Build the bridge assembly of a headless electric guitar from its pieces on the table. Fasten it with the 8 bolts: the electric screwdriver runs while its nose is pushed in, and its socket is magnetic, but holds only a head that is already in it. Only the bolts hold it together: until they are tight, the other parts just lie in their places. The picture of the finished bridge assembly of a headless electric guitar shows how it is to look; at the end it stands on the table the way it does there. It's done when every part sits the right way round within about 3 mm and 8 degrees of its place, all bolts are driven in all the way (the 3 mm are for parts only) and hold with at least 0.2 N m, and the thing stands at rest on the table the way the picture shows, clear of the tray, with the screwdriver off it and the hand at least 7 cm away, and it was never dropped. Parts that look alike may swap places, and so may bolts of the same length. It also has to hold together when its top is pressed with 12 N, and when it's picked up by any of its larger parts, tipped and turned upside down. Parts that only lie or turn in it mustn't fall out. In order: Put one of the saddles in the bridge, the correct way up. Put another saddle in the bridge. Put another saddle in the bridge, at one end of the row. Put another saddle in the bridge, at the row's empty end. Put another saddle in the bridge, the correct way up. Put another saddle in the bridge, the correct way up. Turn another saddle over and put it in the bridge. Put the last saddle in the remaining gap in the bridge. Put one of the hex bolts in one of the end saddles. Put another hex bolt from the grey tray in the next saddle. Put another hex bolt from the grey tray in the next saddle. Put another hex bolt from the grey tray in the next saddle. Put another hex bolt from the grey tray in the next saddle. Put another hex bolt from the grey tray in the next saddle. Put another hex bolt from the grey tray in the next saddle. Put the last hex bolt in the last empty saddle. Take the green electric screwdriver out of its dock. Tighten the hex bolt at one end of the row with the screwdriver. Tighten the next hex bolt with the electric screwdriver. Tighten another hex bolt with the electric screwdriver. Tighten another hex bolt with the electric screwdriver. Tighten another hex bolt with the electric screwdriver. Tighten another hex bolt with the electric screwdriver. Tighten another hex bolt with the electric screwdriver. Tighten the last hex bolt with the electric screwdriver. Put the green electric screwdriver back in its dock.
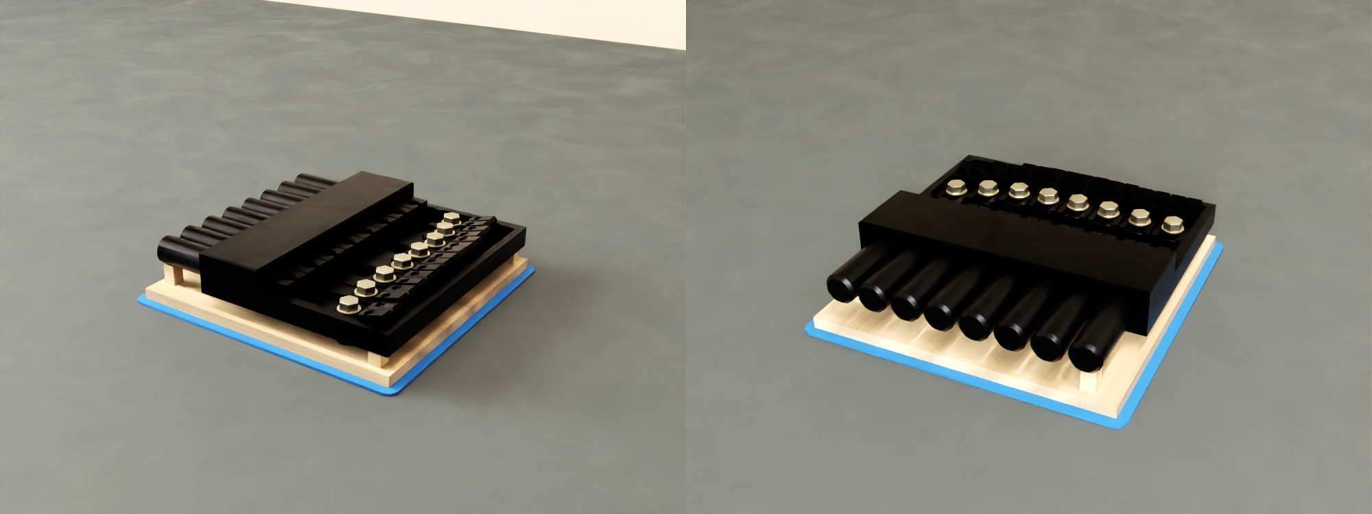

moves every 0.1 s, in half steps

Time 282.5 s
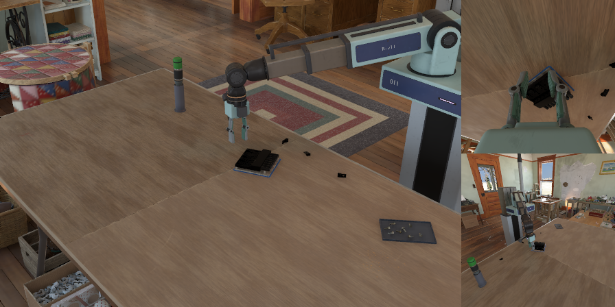C531 R503749695503600491592501539037e525688702

R488496616492592498500
R488498616492592498500
R490500615492592498500
R490502615492592500500
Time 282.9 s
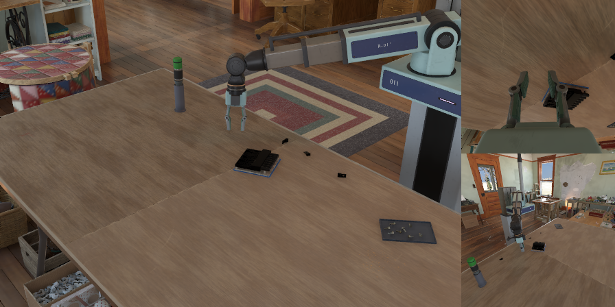C531 R501748715498599486599500485037e526687722

R490506615493590503500
R488508614493590505500
R488510614493590505500
R488512614495592505500
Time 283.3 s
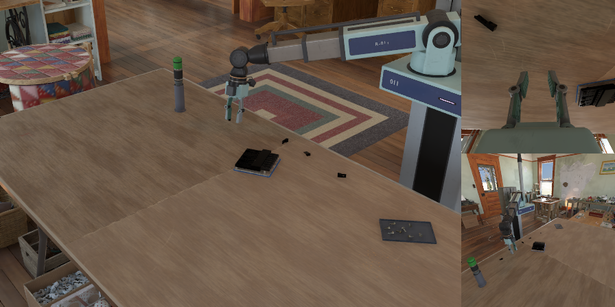C531 R499749734488598485577500437037e530689739

R491516613495592505500
R492520609496588507500
R492526597498578508500
R493532583499566506500
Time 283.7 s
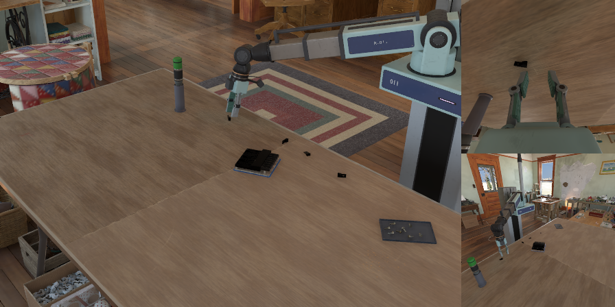C531 R497753753477597491536500407037e533692752

R496534554499546504500
R497534530
R500522510502510500500
R499512504
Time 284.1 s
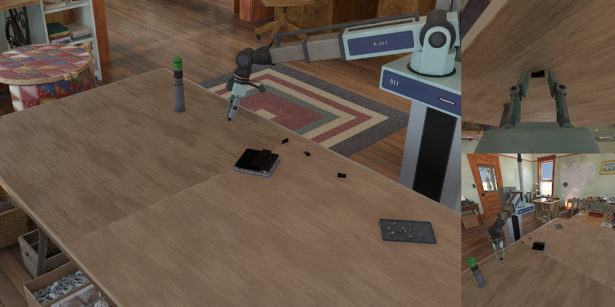C531 R497758760474597495517499401037e534697756

hold
hold
hold
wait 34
R500502498
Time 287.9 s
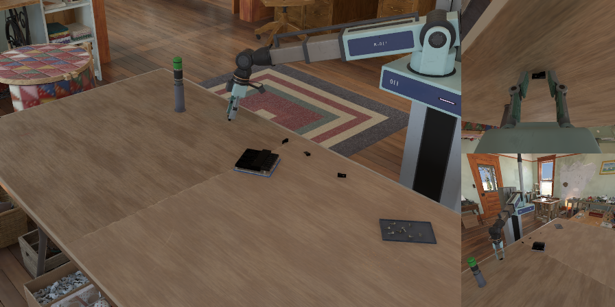C531 R497759760475597496516500401037e534697755

R500506498
R500510498
R500512500
R500510500
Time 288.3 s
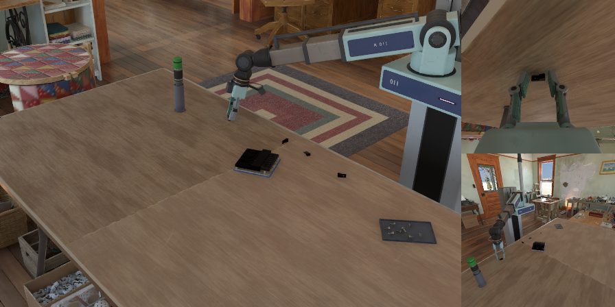C531 R497760760475597496516500401037e534698755

R500508500
hold
hold
R500500500500500500486
hold
